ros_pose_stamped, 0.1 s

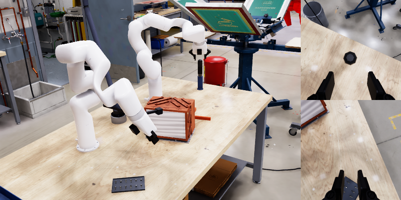R 542 -357 211, 15 42 -89, 94 -33 0, 25. L 219 688 270, -22 45 -87, 90 44 0, 62. Camera 1299 -1315 907, -57 73 -39, 80 59 -7
right_pose: {position: {x: 0.5417, y: -0.3567, z: 0.2110}, orientation: {x: -0.795, y: -0.562, z: -0.186, w: 0.134}}
right_gripper: {position: 0.0255}
left_pose: {position: {x: 0.2191, y: 0.6878, z: 0.2697}, orientation: {x: -0.513, y: -0.818, z: -0.137, w: 0.220}}
left_gripper: {position: 0.0624}

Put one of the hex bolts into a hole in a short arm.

right_pose: {position: {x: 0.5447, y: -0.4092, z: 0.1924}, orientation: {x: -0.779, y: -0.564, z: -0.223, w: 0.160}}
left_pose: {position: {x: 0.2190, y: 0.6878, z: 0.2697}, orientation: {x: -0.513, y: -0.818, z: -0.136, w: 0.220}}
